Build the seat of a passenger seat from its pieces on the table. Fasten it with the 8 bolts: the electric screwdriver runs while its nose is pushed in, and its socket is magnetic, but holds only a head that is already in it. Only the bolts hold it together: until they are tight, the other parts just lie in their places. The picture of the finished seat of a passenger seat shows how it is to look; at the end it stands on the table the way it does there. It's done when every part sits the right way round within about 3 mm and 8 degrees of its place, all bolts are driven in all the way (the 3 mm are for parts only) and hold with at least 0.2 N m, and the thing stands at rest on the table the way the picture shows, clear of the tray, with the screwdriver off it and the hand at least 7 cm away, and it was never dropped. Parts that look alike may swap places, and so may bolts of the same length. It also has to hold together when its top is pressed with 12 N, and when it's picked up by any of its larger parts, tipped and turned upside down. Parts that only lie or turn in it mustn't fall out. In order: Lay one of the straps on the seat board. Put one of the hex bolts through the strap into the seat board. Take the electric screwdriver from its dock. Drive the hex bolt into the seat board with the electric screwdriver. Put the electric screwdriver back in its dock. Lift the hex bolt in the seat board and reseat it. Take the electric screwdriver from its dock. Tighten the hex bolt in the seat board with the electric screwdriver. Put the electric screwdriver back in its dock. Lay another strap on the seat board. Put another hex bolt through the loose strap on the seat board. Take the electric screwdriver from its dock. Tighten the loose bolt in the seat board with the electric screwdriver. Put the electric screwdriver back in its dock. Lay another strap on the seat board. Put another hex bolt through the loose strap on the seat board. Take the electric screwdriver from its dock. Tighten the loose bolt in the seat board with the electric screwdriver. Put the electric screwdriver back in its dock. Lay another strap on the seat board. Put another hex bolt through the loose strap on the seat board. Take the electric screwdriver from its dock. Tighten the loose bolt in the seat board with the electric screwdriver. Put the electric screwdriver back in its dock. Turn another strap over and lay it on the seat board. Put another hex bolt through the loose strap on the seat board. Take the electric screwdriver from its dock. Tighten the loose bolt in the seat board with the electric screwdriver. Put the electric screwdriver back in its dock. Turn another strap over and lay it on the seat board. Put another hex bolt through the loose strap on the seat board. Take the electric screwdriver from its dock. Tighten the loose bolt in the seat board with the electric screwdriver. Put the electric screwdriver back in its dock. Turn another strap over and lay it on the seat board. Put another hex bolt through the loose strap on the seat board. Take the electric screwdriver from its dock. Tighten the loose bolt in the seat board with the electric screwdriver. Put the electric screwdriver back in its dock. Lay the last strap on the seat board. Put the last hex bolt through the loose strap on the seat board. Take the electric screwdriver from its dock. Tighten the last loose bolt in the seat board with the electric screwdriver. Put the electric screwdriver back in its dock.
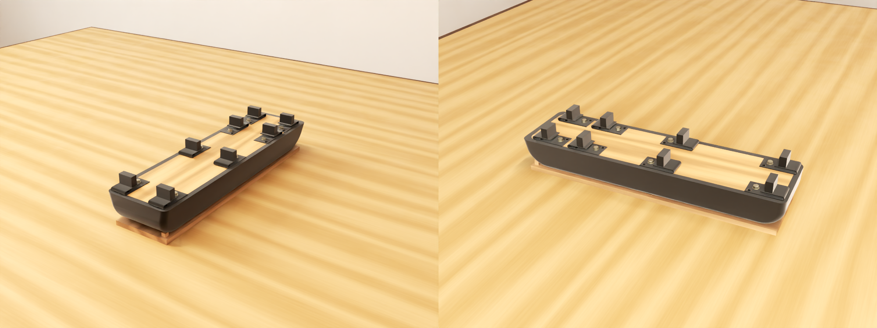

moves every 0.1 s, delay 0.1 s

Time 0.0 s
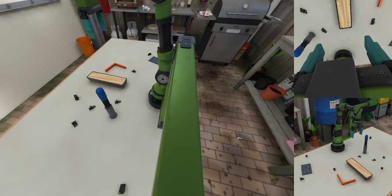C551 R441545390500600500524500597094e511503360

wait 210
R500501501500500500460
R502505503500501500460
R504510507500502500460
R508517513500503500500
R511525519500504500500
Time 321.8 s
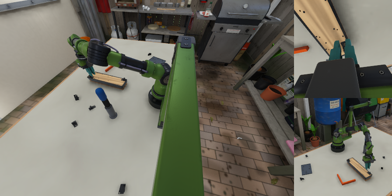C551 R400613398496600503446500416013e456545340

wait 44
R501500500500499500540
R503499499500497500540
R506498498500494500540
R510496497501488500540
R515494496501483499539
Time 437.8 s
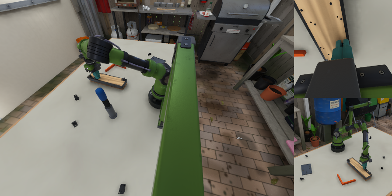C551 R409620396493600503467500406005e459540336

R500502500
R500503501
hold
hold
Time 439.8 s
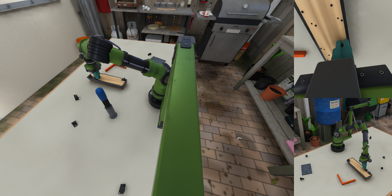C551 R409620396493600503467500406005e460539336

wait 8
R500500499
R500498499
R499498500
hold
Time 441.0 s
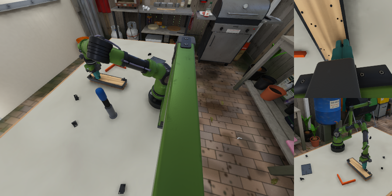C551 R409620396493600503467500406005e460539336

R499500500
hold
R500501500
R501502500
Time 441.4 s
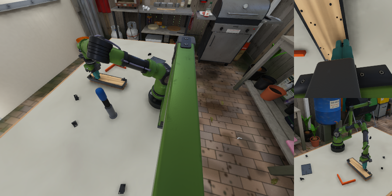C551 R409619396493600503467500406005e460539336

R501502499
R500502499
hold
hold
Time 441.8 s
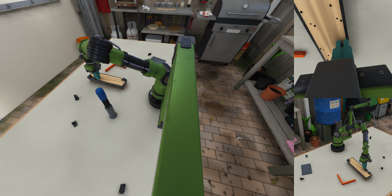C551 R409620396493600503467500406005e460540336

hold
hold
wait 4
R500501500
R500501501
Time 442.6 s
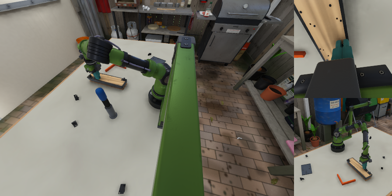C551 R409620395493600503467500406005e460540336

R500502501
hold
hold
hold
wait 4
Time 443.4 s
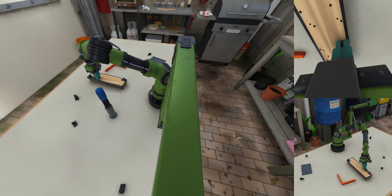C551 R409621396493600503467500406005e459540336

hold
hold
R500499500
hold
R500499500
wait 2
R500501500
R500502499
hold
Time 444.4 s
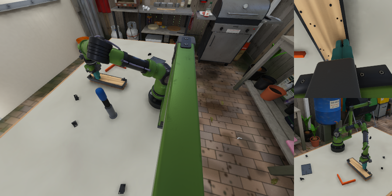C551 R409621396493600503467500406005e459540336

R500501500
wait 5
R501501499500500500514
R501501499500500500508
hold
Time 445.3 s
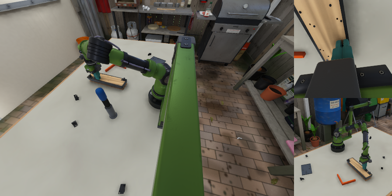C551 R409621396492600503467501406005e459540336

hold
R500500500
hold
hold
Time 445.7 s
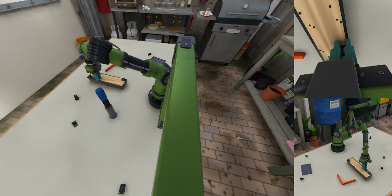C551 R409621395493600503467500406013e459540336

R500497500
R501493500
R503488499500500499500
R506486499499500498500
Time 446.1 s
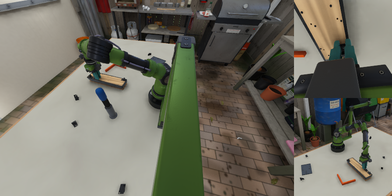C551 R410619395493600503466500406013e460539336

R506487499
R505490500500500499500
R503495499
hold
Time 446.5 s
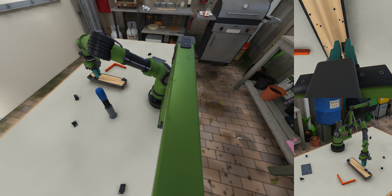C551 R412614395495600502467501406013e462536336

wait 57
R500498500
R499495500
R499490500
R499483500
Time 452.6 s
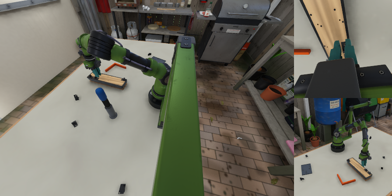C551 R412613395495600502467501406013e462536336

R500478500
R501477500
R501481500
R500487500
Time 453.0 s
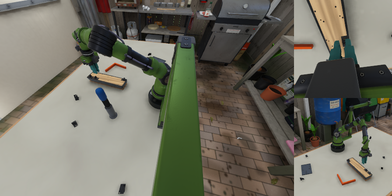C551 R412604395495600503466501406013e465532336

R499493501
hold
R500500500
hold
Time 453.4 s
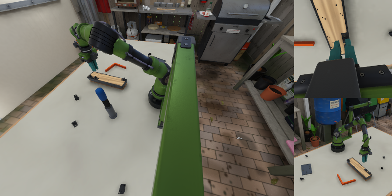C551 R412601395495600502466501406013e466531337

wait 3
Re505491508
Re510483516
Re512482519
Re511484519
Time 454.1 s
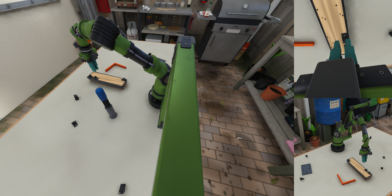C551 R412601395495600502466501406013e468527340

Re511486519
Re510488519
Re510489519
Re509491520
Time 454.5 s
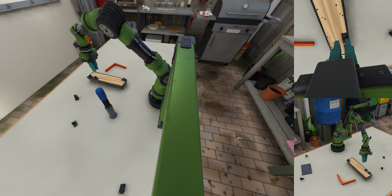C551 R412601395495600502466501406013e473521348

Re509492519
Re508493518
Re507495515
hold
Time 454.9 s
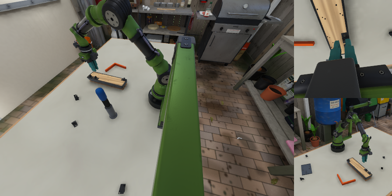C551 R412601395495600503466501406013e477517356

hold
hold
hold
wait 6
R501499499500498500540
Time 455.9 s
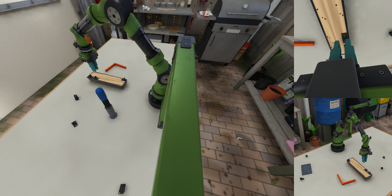C551 R412601395495600502466501406013e478516358

R504499498500496500540
R507499498500492500540
R511498497500487499540
R516496497501482499540
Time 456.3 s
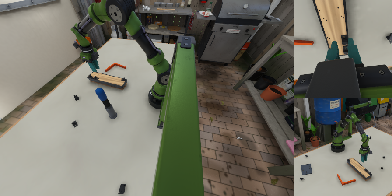C551 R415600394495600502478501402039e481515358

R522495495501476500500
R526493494501471500500
R528492493501468499500
R529492491501467499500
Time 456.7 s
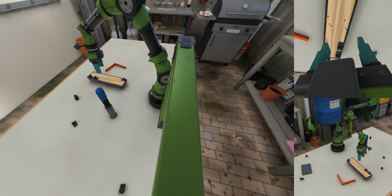C551 R424598392494600502513503401064e489510358

R529492491501467499500
R528492491501467499500
R525492490501467499500
R524493490501467499500
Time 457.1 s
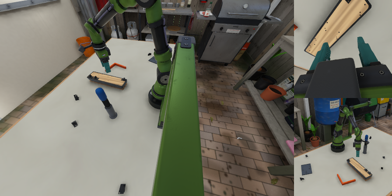C551 R436594388495600501560504420064e502505358

R525495490502467499500
R525496489501467500500
R525496488501467500500
R524495486501467499500
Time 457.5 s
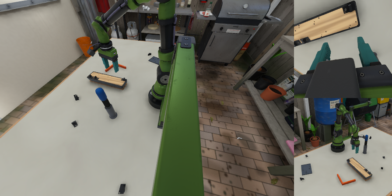C551 R447592383494600501591505459064e514502357

R522495484501467499500
R519494483501467500500
R517494482501467500500
R516494480501467499500
